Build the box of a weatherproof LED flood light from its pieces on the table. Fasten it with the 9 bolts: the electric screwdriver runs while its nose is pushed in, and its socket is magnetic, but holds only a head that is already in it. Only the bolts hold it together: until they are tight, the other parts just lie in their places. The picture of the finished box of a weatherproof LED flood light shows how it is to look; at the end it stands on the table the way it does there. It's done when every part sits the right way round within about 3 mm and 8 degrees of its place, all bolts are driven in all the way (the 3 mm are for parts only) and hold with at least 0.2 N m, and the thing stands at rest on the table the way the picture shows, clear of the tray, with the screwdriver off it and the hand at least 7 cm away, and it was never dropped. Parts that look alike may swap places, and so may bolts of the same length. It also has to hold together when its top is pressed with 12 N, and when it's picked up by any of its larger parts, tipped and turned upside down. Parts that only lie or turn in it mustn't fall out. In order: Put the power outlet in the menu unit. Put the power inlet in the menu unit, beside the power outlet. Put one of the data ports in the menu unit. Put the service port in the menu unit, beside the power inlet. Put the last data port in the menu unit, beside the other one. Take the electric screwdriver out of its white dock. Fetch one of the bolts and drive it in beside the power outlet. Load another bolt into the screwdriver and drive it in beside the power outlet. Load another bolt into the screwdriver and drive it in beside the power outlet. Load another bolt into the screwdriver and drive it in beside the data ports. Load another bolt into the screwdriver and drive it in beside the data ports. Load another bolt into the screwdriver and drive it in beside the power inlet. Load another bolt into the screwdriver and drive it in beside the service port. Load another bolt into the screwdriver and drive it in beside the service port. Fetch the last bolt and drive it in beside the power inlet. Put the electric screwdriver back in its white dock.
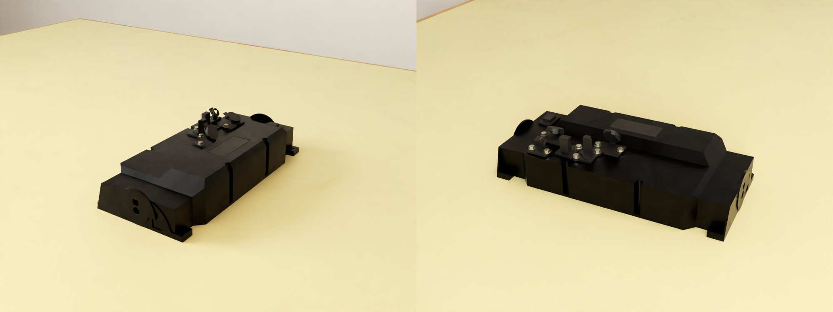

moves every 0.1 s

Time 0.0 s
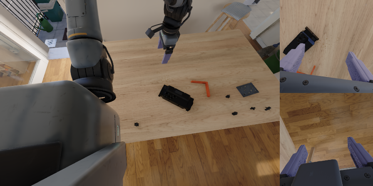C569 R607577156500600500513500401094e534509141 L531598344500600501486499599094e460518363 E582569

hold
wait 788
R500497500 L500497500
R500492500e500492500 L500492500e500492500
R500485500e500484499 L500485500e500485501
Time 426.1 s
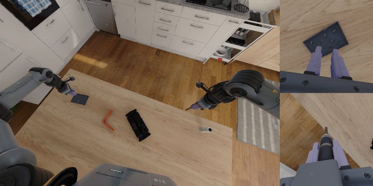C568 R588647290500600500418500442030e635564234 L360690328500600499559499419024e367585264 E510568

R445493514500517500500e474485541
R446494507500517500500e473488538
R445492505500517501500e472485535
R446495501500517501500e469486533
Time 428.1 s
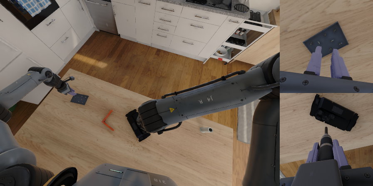C568 R512648263500600500411500545030e575541276 L360689328500600499559499419024e367585264 E510568

R494503488500507500500e488498501
R495503489500505500500
R497501492500504500500e493497500
R498500495
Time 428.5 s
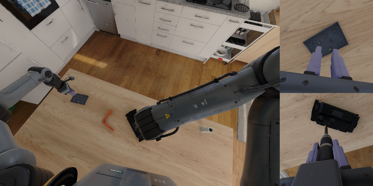C568 R505646256500600500414500551030e565538274 L355686324500600499559499419024e361582261 E510568

R499500497499501500500
hold
hold
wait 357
L501502500
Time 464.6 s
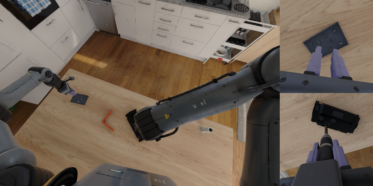C568 R510649258500600499415500552030e570541277 L360689327500600499559499419024e367585264 E510568

L502506500499502501487
L504512499498505503500
L505518499498506505500
L507525499497508506500
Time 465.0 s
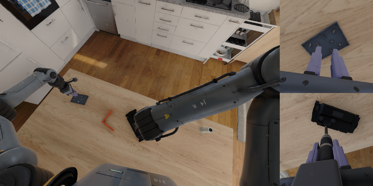C568 R510649258500600499415500552030e570541277 L362694327495600496554499416020e369587267 E510568

L509531499496511508500
L510530499496511508500
L509526498497509506500
L506519499498507505500
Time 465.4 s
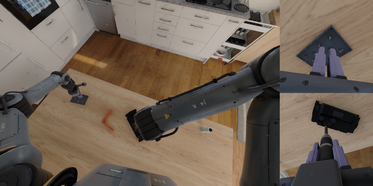C568 R510649258500600499415500552030e570541277 L365706327485599492542499409011e377594273 E510568

L504513499498505504500
L503507499
hold
hold
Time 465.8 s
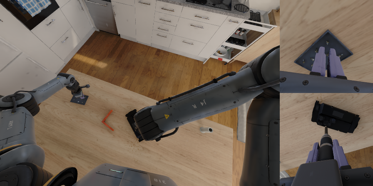C568 R510649258500600499415500552030e570541277 L367711326480598491537499407011e379597275 E510568

hold
hold
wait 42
L500501500
L500506500
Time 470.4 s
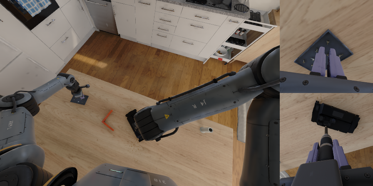C568 R510649258500600499415500552030e570541277 L367711326480598491537499407011e379597275 E510568

L499514500
L500515500
L500509499
hold
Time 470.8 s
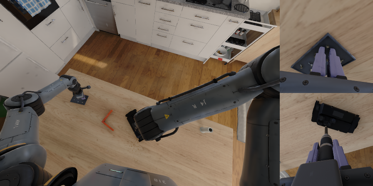C568 R510649258500600499415500552030e570541277 L367716326480598491537499407011e382600276 E510568

L500500501
hold
hold
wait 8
L500501500
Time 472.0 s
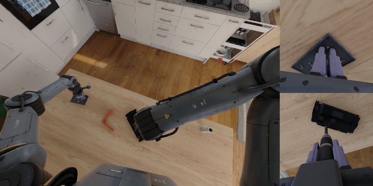C568 R510649258500600499415500552030e570541277 L367716326480598491537499407011e382600276 E510568

hold
hold
L500501500
hold
hold
